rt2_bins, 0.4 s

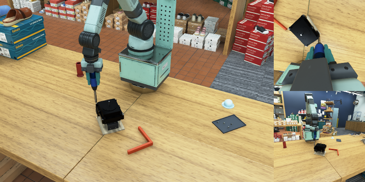R 413 -71 237, 0 0 -100, 42 -91 0, 33. Camera 1320 670 973, -72 -40 -57, -48 88 0

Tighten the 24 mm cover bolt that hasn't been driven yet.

0 127 128 128 128 128 128 255
